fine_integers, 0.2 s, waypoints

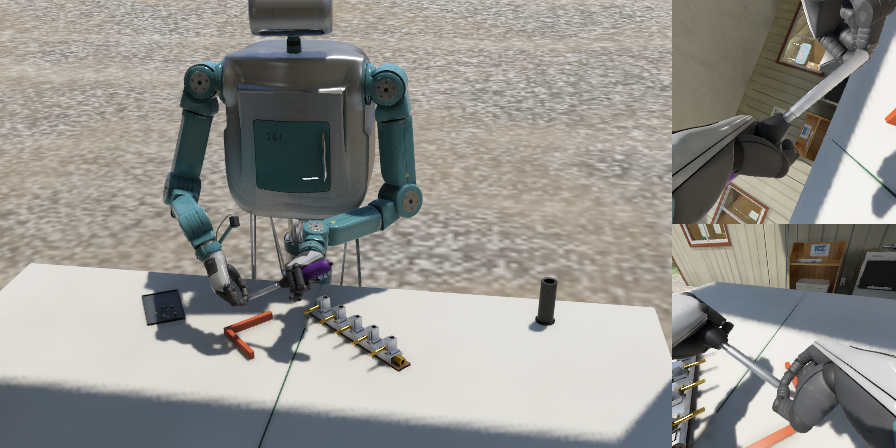R 441 -51 856, -19 61 -77, 98 5 -20, 0, tips 17 42 106, 19 54 108, 6 45 63. L 493 97 891, 72 29 -63, -69 29 -66, 0, tips 35 -64 103, 20 -37 68, 5 -37 67. Base. Camera 2022 437 1841, -89 -15 -43, -16 99 -2
44127,-5125,85581,-17786,-17457,-4188,0,1713,4183,10593,1874,5443,10793,641,4477,6269,49312,9742,89118,-14608,17398,-3356,0,3520,-6375,10299,1980,-3717,6806,534,-3737,6653,0,0,0

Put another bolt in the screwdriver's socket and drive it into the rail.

44098,-4788,85835,-17722,-17455,-4254,0,2002,5500,9783,2279,3917,9583,635,4458,6319,49173,9399,89071,-14573,17364,-3260,0,3441,-6564,10202,2173,-4519,5795,573,-4749,5674,0,-1,0
